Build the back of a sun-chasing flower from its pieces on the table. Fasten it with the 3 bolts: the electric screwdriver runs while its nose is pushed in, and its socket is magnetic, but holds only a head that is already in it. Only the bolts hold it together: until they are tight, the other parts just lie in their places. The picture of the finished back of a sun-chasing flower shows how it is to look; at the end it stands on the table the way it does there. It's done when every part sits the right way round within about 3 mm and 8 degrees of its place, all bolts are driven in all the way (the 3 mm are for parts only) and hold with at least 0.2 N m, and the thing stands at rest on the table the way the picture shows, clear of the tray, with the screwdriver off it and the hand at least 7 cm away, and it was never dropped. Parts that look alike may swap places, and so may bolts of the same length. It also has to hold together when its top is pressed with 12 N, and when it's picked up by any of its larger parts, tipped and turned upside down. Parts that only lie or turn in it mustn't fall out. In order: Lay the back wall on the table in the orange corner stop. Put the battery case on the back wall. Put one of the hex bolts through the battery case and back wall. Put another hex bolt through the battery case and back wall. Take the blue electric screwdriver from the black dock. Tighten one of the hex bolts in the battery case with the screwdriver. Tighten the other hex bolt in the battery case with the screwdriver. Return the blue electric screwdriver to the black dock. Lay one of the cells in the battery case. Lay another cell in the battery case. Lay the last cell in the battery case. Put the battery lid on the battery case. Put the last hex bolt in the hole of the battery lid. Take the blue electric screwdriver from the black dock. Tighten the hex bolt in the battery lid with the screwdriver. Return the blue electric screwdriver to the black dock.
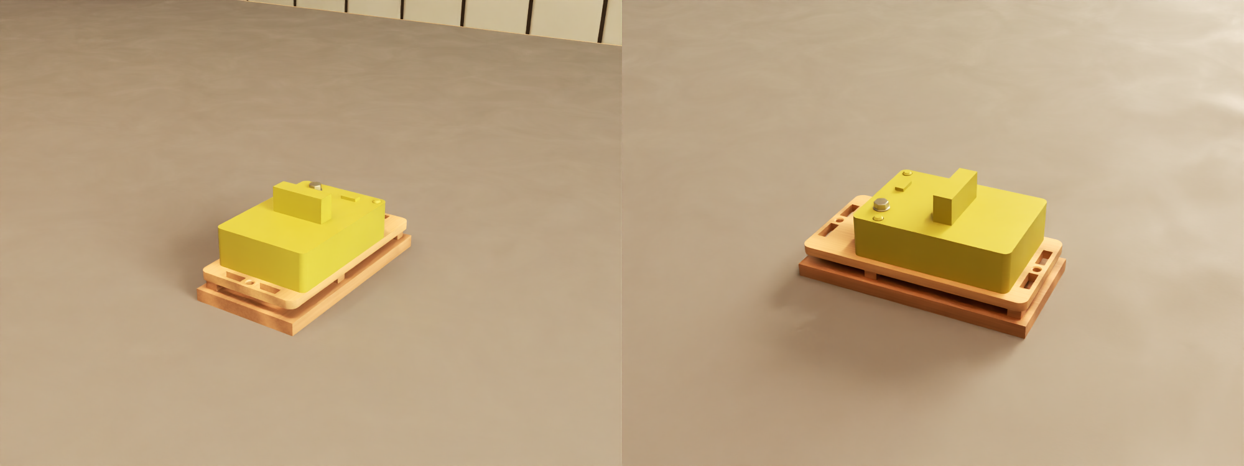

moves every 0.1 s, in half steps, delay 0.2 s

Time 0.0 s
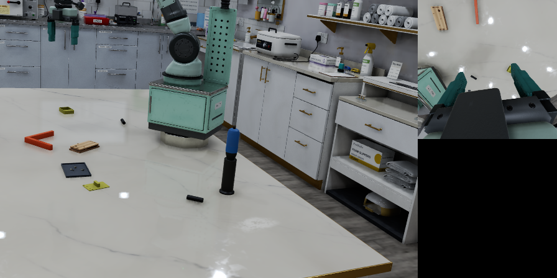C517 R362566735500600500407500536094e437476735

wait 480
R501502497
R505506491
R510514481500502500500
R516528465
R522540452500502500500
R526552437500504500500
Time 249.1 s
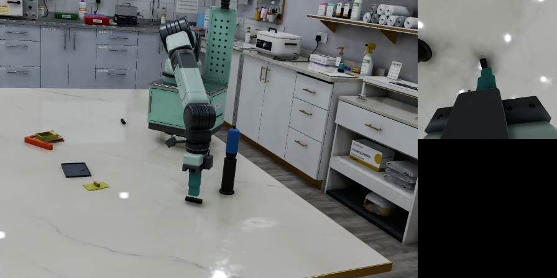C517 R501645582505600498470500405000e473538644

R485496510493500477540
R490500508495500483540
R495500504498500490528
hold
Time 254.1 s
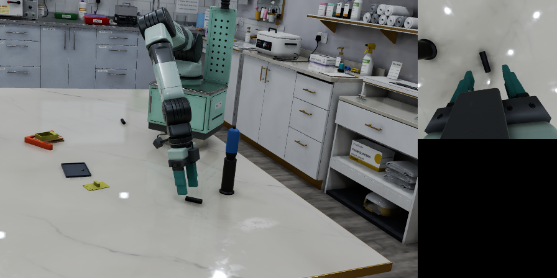C517 R497644583520597490453501412060e463533647

R502502495508560510500
R505502496510560509500
R506502498509560507500
R508502499509560507500
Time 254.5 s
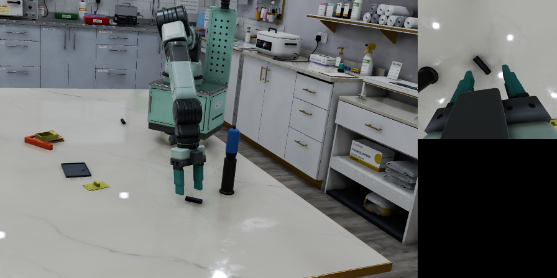C517 R498645582509599489420501440060e476531646

R508502499510560504500
R511502500512562504500
R508502499512562502500
R508502499511558500500
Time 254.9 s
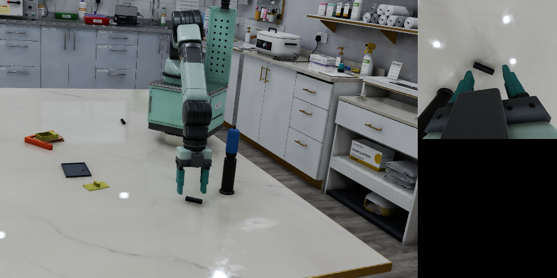C517 R500645582502600494403500476060e484532645

R507504501511552500500
R507504501511546500500
R506502500506534500500
R502502499504520498500
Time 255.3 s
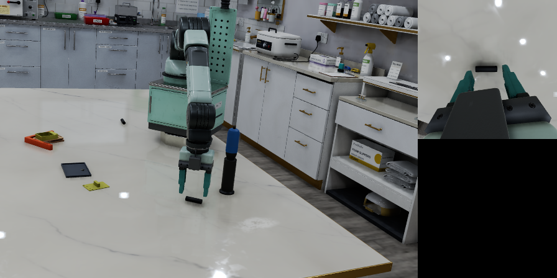C517 R502646582501600503402500521060e491537645

R500500500502508499500
hold
hold
hold
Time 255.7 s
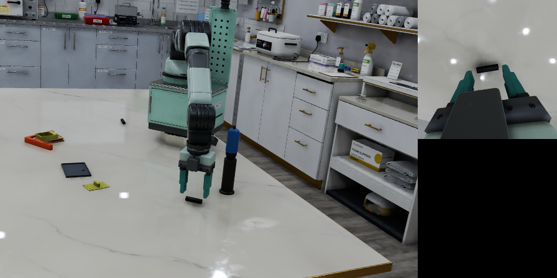C517 R502646582501600504404500530060e491539644

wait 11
R500502500
R501508502
R501514502500502500500
R501518502
R500516500
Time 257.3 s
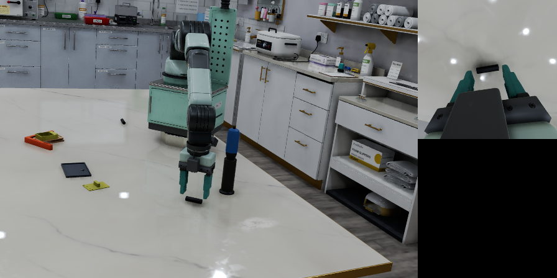C517 R502647582501600504405500530060e491539644

R500512500
hold
R500502500
R500500500500500500497
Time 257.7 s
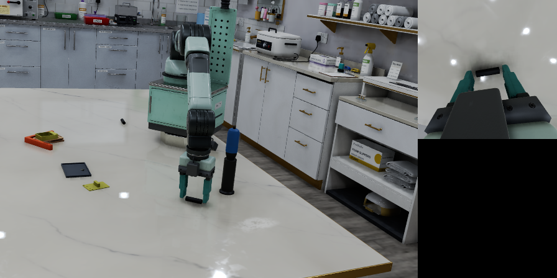C517 R502650582501600504405500530060e491541644

hold
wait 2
R500500500500500500497
hold
R500500500500500500497
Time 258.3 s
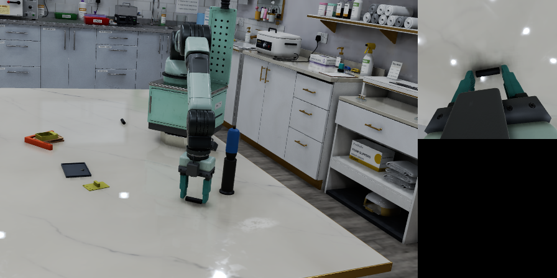C517 R502650582501600504405500530054e491542644

hold
R500500500500500500497
hold
R500500500500500500497
